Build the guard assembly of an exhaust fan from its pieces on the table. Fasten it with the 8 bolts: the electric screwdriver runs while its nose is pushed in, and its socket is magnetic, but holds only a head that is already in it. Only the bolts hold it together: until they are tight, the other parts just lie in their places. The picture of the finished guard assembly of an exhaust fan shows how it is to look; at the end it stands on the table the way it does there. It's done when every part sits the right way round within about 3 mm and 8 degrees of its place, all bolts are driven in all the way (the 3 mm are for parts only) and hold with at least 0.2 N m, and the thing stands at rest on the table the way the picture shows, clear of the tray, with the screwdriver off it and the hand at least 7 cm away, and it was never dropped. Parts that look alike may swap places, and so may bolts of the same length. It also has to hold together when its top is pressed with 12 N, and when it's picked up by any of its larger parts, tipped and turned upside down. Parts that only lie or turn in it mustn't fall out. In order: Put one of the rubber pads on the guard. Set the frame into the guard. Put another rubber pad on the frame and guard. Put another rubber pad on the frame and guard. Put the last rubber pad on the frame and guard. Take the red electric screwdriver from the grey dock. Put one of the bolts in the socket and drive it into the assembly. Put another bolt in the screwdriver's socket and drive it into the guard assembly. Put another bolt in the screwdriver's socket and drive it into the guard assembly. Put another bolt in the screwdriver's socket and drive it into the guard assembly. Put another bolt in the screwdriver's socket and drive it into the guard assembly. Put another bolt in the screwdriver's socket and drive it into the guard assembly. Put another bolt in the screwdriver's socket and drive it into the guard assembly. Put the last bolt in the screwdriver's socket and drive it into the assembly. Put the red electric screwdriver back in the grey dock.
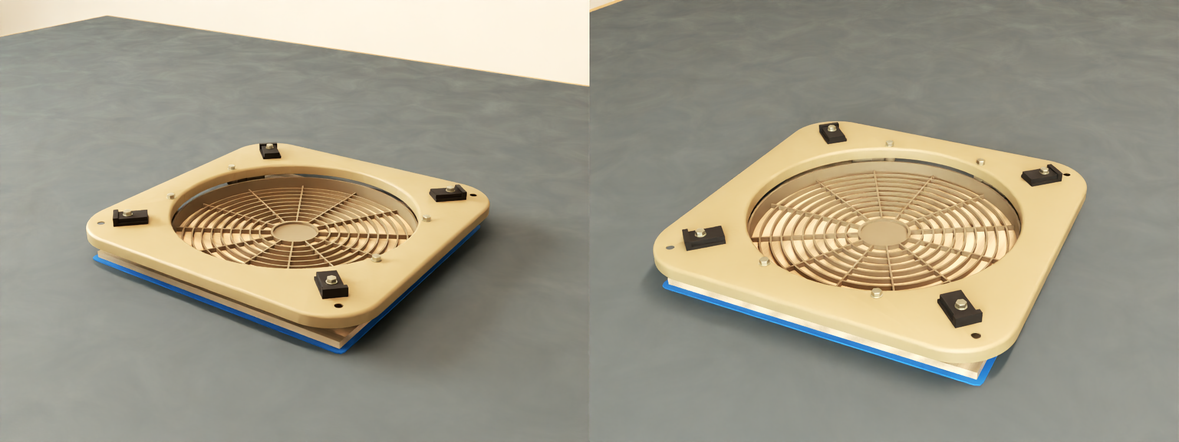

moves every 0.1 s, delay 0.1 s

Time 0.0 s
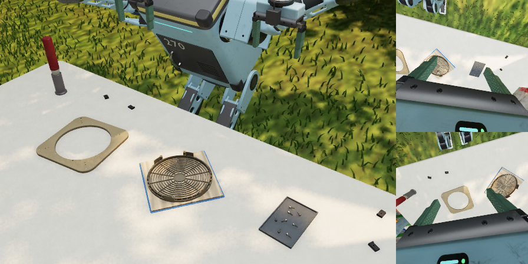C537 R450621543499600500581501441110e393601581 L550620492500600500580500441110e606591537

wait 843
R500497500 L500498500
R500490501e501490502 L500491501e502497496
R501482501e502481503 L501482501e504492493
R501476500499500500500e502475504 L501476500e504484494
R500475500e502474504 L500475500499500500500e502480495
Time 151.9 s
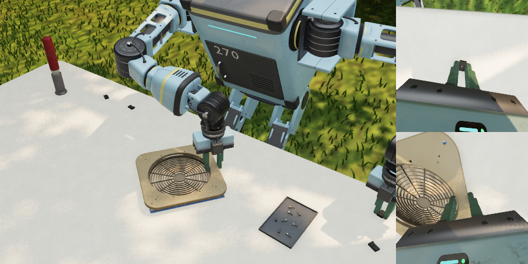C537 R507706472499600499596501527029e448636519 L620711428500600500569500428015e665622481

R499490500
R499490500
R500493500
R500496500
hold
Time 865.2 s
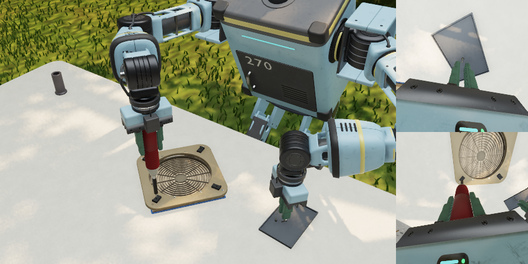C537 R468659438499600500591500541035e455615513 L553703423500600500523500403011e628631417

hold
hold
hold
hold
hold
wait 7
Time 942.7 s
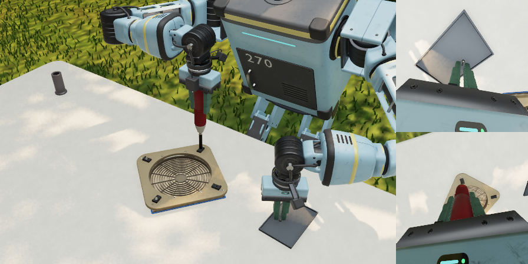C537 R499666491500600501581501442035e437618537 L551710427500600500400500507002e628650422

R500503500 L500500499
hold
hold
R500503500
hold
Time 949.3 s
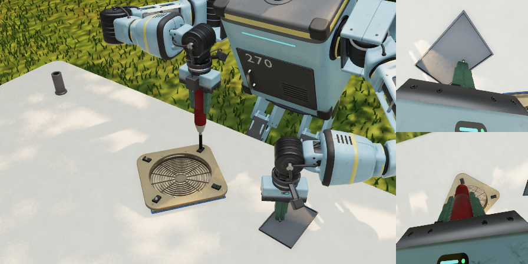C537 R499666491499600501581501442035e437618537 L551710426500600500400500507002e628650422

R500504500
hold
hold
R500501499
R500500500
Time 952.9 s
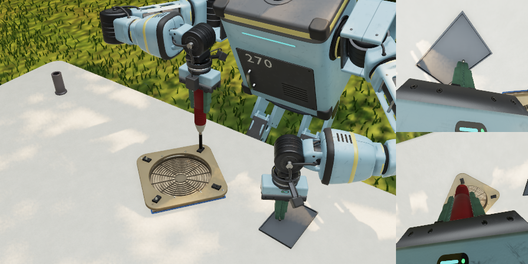C537 R499663491500600501581501442035e438616536 L550708426499600497401500512002e627649422

R511470483 L492487501485521504500
R517469472 L490489501484524506500
R521476464 L490494504484526507500
R524480457 L489494504483527509500
R525485455 L488494504484527511500
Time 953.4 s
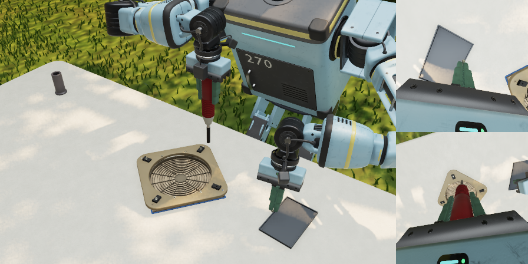C537 R507649477500600501581501442035e449607521 L545702427482594473415499553002e630646421

R526489455 L487495505486527513500
R525496456 L486495507488527514500
R523502459 L485495508489527516500
R518506466 L485495509491527517500
R513507475e521501487 L486495510493527518500
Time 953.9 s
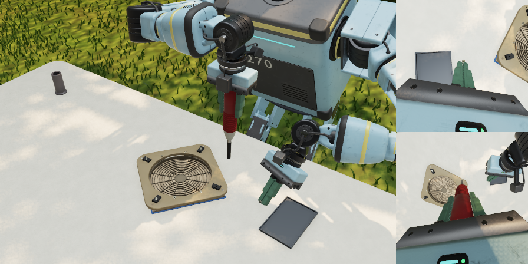C537 R520647453500600501581501442035e468606505 L537699431443577470453499588002e643646425

R507506485 L487495511494527518500e523494508
Re504500498 L488493511496526519500
L487492511498527519500e508488502
Re499504500 L487497514501527519500
R500496499 L487492512502526520500
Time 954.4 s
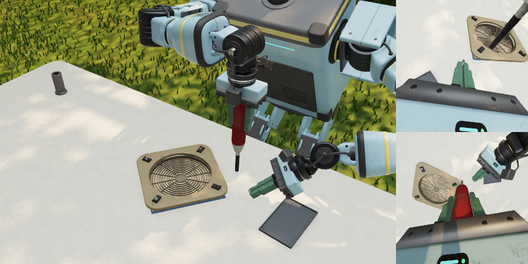C537 R523648448499600501581501442035e471605503 L530696438413549503503500600002e649642426

L490496513504526519500
L490492513505526518500
L490495515507526516500
L491496514507522513500
L492497510505515509500
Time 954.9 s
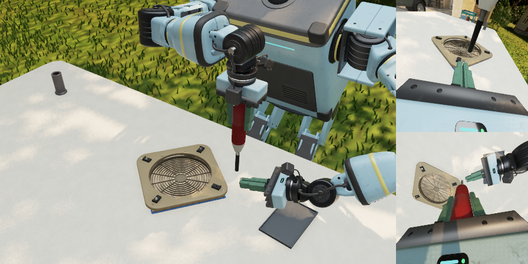C537 R523649448500600501581501442035e471606503 L525694445415517549550499587002e632639419

L495498507503508506500
hold
hold
L500500499500500500500
hold
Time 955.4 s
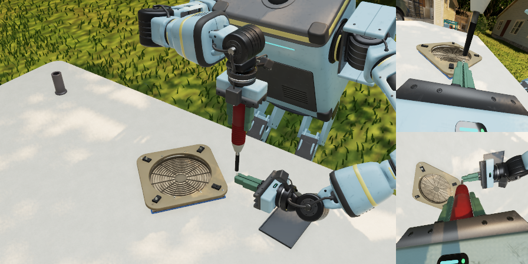C537 R523649448500600501581501442035e471606503 L523693448420509559559500581002e628641419

hold
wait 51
R500500500
R501503499
R501505498
R501505499 L500499500
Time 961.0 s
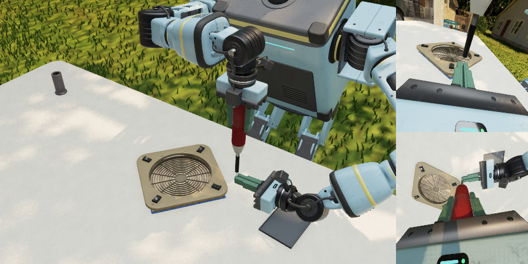C537 R523651447500600501581501442035e471607502 L523693448420509559559500581002e628641419

R501504500500497500500
R500502500500493500500
R500500500500485500500
R500500500500475500500
R500500500499467500500 L500499501
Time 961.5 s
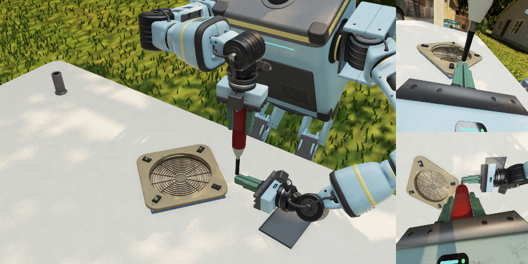C537 R523652447499600501593501462035e471608502 L523693448420509559559500581002e628641419

R500500501499461500500e499502500
R500500501500459500500
R500500500500459500500
R500501500499464500500
R500500500499471500500e499500501
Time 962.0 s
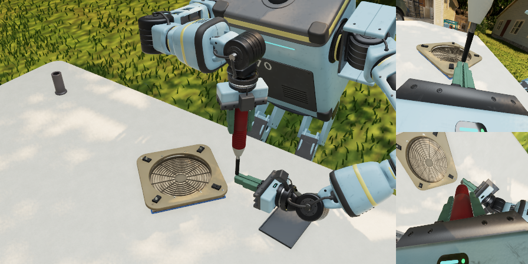C537 R523652447499600500594501534035e471611502 L523693448420509559559500581001e628641419

R500500500500483500500 Le499500500
R500500500500498500500
R500502500500506499500e499500501
R500497500499505500500 Le500500500
R500500500499503500500e499498500
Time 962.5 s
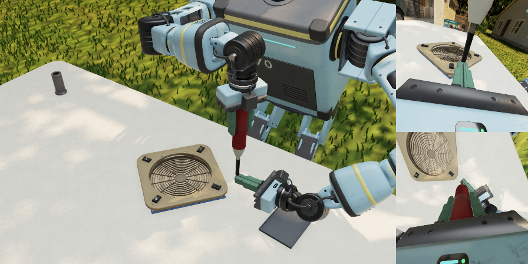C537 R523652447499600500591501542035e471610502 L523692447420509559559501581001e628640419

hold
hold
hold
R500501500
hold
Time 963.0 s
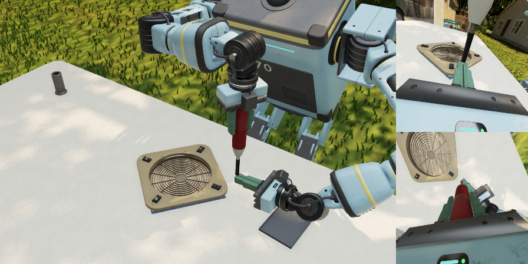C537 R523652447499600500591501541035e471610502 L523693448420509559559500581001e629641419

hold
hold
hold
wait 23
L500501500500501500514
L500501500500501500512
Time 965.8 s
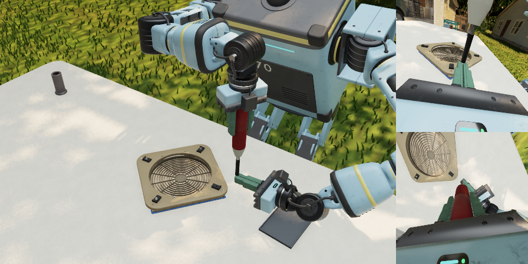C537 R523653447499600500591501541035e471610502 L523693448420509559559500580001e629641418

L500500500500500500500
hold
hold
R500497500 L504500497
R498497500 L509499494
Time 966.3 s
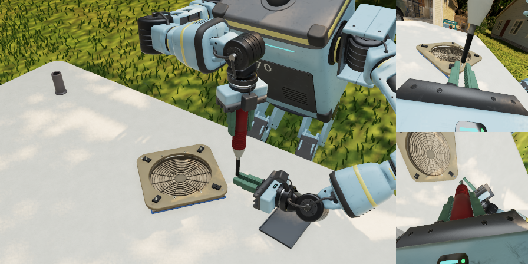C537 R523652447499600500591501541035e471610502 L523693447420509559559500580013e629641419

R491498501 L517496488
R483502503 L525493483
R476509504 L531489477e524485504
R473516504501500500500 L535486473
R478516503 L537485472500500500500
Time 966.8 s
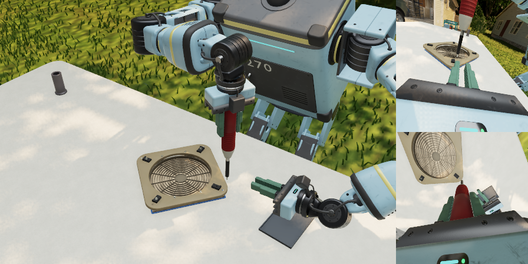C537 R513656449499600500591500541035e464613506 L538688436420509559559500581013e640635420

R486513502 L538485473e526486508
R494506501 L538484474
L536484474
L533486475
L530488478
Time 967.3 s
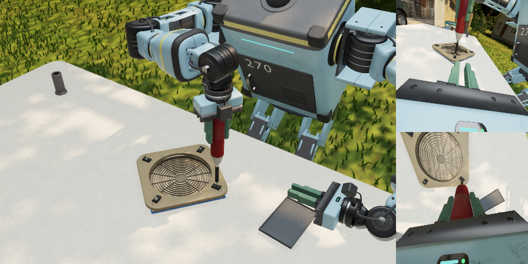C537 R510660449499600500591500541035e461616507 L558680422420509559559500581013e653630425

L523491484
L515494490
L507497495
L502499498
hold
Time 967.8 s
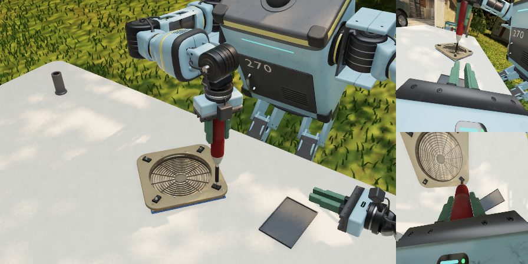C537 R510660449499600500591500541035e461616507 L565677416420509559559500581013e657629427

hold
hold
hold
hold
hold
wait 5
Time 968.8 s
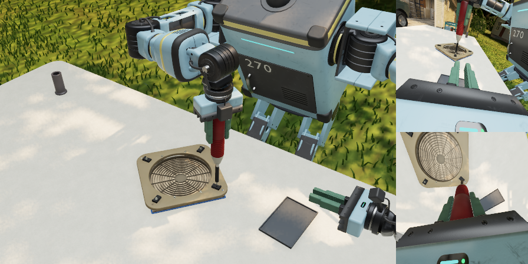C537 R510660449499600500591500541035e461616507 L565677416420509559559500581013e657629427

hold
hold
hold
hold
hold
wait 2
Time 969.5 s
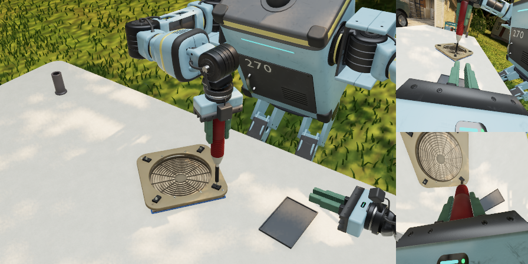C537 R510660449499600500591500541035e461616507 L565677416420509559559500581013e657629427

hold
hold
hold
hold
hold
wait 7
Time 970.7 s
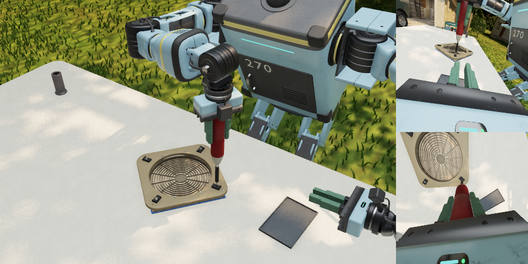C537 R510660449499600500591500541035e461616507 L565677416420509559559500581013e657629427

hold
hold
hold
hold
hold
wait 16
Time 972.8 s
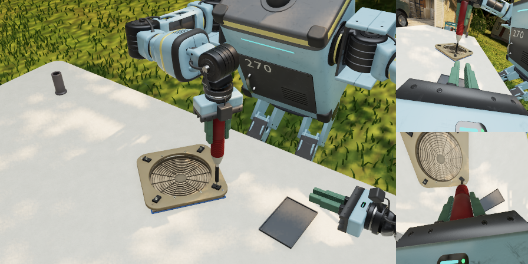C537 R510660449499600500591500541035e461616507 L565677416420509559559500581013e657629427

hold
hold
hold
hold
hold
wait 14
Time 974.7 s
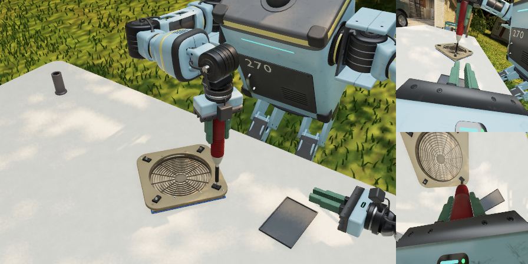C537 R510660449499600500591500541035e461616507 L565677416420509559559500581013e657629427

hold
hold
hold
hold
hold
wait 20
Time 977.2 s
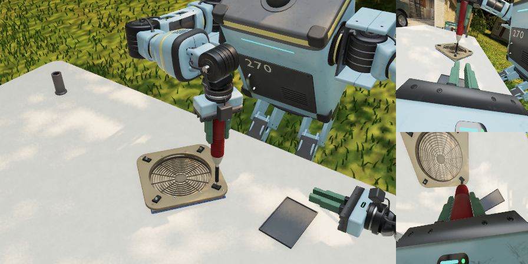C537 R510660449499600500591500541035e461616507 L565677416420509559559500581013e657629427

hold
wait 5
R500499500
R500501500
R500502501
R500502501
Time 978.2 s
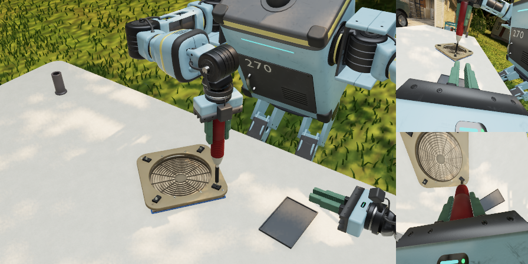C537 R510661449499600501591500541035e461616507 L565677416420509559559500581013e657629427

R500502500
R500502500
R500501500
R500501500
R500501500
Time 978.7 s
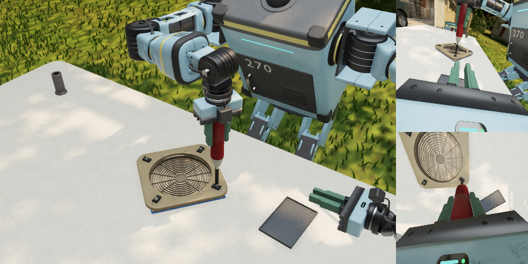C537 R509663449499600501591500541035e461617507 L565677416420509559559500581013e657629427

hold
hold
hold
hold
hold
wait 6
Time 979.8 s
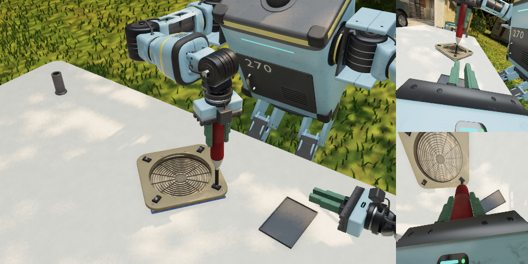C537 R509663449499600500591500541035e461618507 L565677416420509559559500581013e657629427

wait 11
R501500500
R501501501
R500501501
R500501500
R500501500
